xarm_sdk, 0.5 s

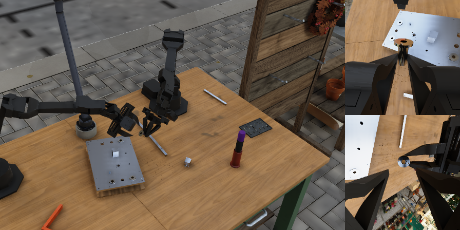R 329 52 987, 20 64 -74, -16 77 62, 48. L 334 112 934, 18 -65 -74, -97 1 -24, 15. Camera 1455 -764 2194, -58 52 -63, 63 77 7
right.set_servo_cartesian([329.1, 52.3, 986.7, 140.4, 14.9, 179.9])
right.set_gripper_position(618)
left.set_servo_cartesian([333.7, 112.3, 934.5, -161.7, -38.8, -102.1])
left.set_gripper_position(194)

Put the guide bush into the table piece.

right.set_servo_cartesian([329.5, 53.7, 986.8, 140.1, 15.0, 179.9])
left.set_servo_cartesian([334.2, 110.8, 935.5, -161.9, -39.2, -101.8])
left.set_gripper_position(65)
